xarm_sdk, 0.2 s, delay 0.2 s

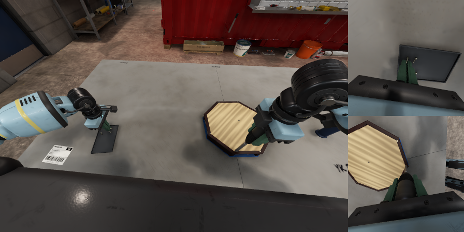R 379 -243 192, 0 0 -100, -100 0 0, 36. L 461 376 15, 0 1 -100, -100 -7 0, 2. Base. Head 5 54. Camera 188 6 539, 58 5 -81, 9 -100 0
right.set_servo_cartesian([379.2, -243.5, 192.4, -179.7, 0.0, -90.1])
right.set_gripper_position(281)
left.set_servo_cartesian([460.7, 376.1, 15.1, 179.9, 0.3, -86.0])
left.set_gripper_position(14)
base.move(0.0, 0.0, 0.0)
head.move(4.9, 54.1)

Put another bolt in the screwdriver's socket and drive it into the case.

right.set_servo_cartesian([379.3, -243.6, 187.7, -179.7, 0.0, -90.1])
right.set_gripper_position(0)
left.set_servo_cartesian([460.2, 376.6, 14.1, 179.8, 0.4, -86.0])
left.set_gripper_position(4)
base.move(0.0, -0.2, 0.0)
